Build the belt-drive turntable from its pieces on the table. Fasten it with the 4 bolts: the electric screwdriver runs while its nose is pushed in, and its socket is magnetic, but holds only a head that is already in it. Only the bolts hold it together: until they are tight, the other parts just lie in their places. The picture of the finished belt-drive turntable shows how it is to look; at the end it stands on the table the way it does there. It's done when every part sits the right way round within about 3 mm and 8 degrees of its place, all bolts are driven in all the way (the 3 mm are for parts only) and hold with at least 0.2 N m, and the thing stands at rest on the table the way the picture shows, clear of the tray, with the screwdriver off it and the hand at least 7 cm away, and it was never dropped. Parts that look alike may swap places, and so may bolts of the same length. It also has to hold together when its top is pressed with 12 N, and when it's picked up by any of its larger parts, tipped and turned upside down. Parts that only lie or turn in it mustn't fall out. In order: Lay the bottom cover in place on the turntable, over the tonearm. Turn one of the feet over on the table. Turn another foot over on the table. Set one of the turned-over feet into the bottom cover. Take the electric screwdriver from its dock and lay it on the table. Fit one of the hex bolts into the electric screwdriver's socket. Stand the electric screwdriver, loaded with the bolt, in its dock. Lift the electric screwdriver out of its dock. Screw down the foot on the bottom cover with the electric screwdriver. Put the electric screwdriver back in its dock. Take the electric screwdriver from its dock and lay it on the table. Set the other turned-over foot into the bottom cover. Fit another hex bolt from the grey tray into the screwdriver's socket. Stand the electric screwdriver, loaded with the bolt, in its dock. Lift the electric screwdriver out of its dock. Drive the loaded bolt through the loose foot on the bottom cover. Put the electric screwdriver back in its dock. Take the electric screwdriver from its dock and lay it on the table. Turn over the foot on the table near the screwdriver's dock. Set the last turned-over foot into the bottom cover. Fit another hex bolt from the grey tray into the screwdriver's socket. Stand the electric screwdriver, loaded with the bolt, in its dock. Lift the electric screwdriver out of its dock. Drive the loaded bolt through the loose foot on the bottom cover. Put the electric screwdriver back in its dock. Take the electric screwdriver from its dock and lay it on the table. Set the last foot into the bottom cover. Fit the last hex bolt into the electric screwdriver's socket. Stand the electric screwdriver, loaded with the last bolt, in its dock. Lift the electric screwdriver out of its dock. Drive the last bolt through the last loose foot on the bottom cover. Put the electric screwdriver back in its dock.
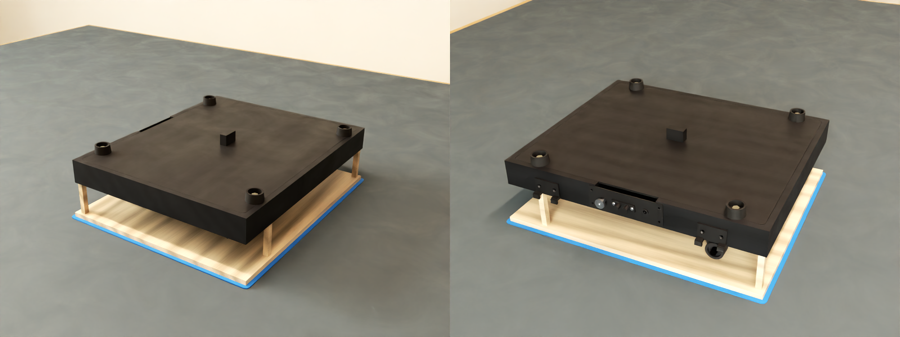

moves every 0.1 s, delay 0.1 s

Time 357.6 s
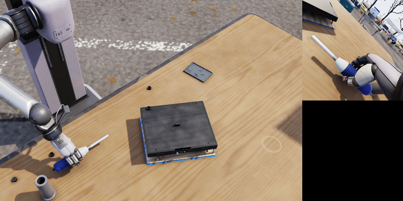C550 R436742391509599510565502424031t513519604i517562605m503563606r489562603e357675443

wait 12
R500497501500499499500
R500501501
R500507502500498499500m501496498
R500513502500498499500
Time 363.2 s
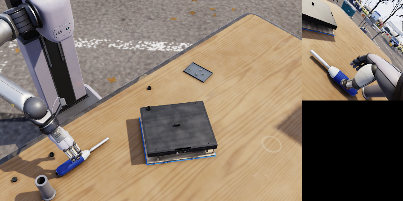C550 R437733391511599512569501427048t513509604i517570605m503570605r490570602e354674444

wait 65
R500497501
R500492501
R500486501
R500479501
R500475501
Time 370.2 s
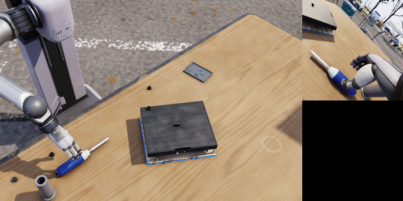C550 R437730391511599512569501427048t513509604i517570605m503570605r490570602e354673444

R500475501
R500480501
R500486501
hold
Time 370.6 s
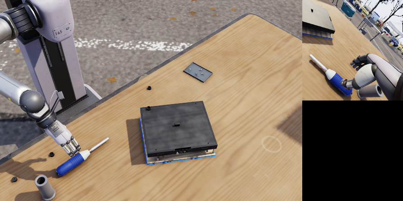C550 R437724391511599511569501427048t513509604i517570605m503570605r490570602e353671444

hold
hold
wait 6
Rt500497500i500503500m500495499r500499499
Rt500492501i498509501m500482491r500486495
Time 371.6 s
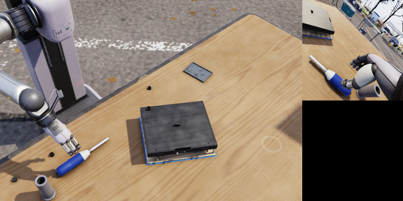C550 R437723391511599511569501427048t513509604i517570605m503570605r490570602e353670445

Rt500485500i497515500m501471476r501470482
Rt500484499i496515498m502474464r502468466
Rt500488498m501485471r502478463
Rm501495485r501492475
